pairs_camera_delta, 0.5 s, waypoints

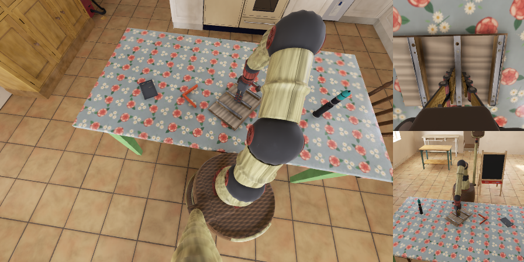R 278 -212 993, 0 40 92, 67 -68 29, 16. Base. Camera 1623, 0 -40 -91

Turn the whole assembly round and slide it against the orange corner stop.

position x=-16 y=-5 z=+2 rotation rx=+0.2 ry=-7.1 rz=-16.1 grip=-16 | base forward=+0 left=+0 turn_left=+0.0
